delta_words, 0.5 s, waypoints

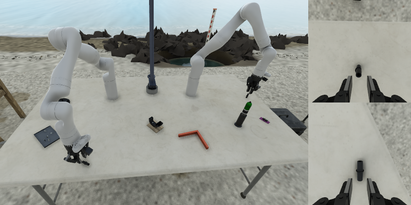R -351 690 417, 1 100 -1, -39 0 -92, 26. L 792 663 1015, 0 100 0, 11 0 -99, 27. Camera 741, 1 62 78, 100 -2 0

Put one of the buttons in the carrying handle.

R right 0 L right 7 down 20 away 3 ccw 6
